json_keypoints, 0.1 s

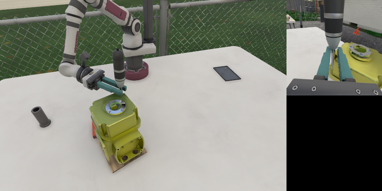R 414 -115 207, 62 77 -14, 78 -63 0, 17. Camera 866 -125 561, -74 15 -65, 22 97 -4
{"arm": {"points": [339.3, -207.3, 224.1, 400.1, -103.6, 207.1, 428.5, -126.7, 207.2]}}

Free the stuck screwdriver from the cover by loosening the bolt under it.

{"arm": {"points": [325.8, -194.2, 224.9, 402.4, -101.7, 207.4, 426.7, -129.1, 207.4]}}
